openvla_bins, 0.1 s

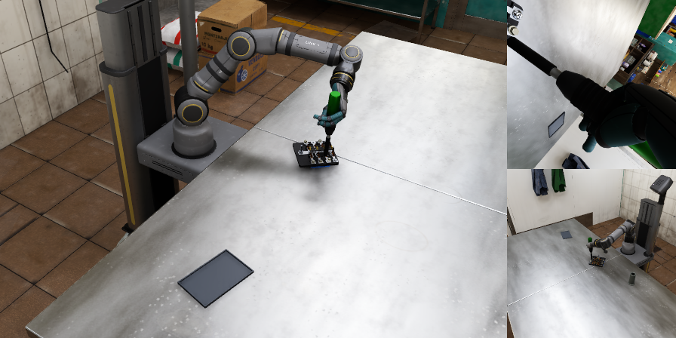R 176 -130 1462, -83 55 -10, 51 68 -53, 0, tips 13 51 97, 19 43 99, 3 28 99. Base. Camera 949, 1 -79 -61

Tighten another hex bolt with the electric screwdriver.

135 128 126 128 117 130 0 128 128 128 128 128 128 128 128 128 128 128 128
